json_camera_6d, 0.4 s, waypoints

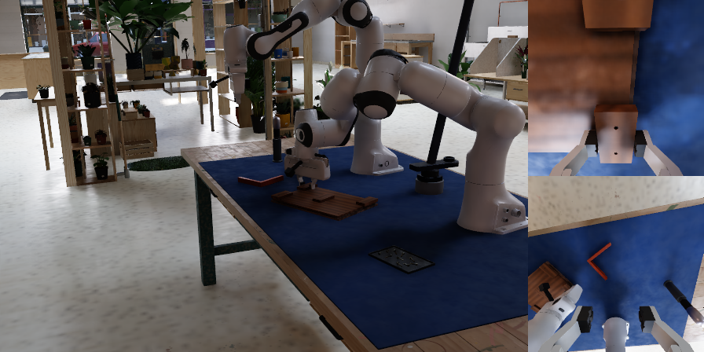R -106 -302 2207, 3 97 26, -15 -25 96, 50. L 162 32 2086, 3 97 26, -69 -16 70, 36. Camera 610, -3 -96 -26
{"right": {"position": [-0.106, -0.302, 2.207], "rotation": [-0.988, 0.073, -0.139, -0.153, -0.249, 0.956], "gripper": 0.050}, "left": {"position": [0.162, 0.032, 2.086], "rotation": [-0.719, 0.201, -0.665, -0.694, -0.163, 0.701], "gripper": 0.036}}

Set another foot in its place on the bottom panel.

{"right": {"position": [-0.106, -0.302, 2.207], "rotation": [-0.988, 0.073, -0.139, -0.153, -0.249, 0.956], "gripper": 0.050}, "left": {"position": [0.162, 0.033, 2.086], "rotation": [-0.719, 0.201, -0.665, -0.694, -0.163, 0.701], "gripper": 0.050}}
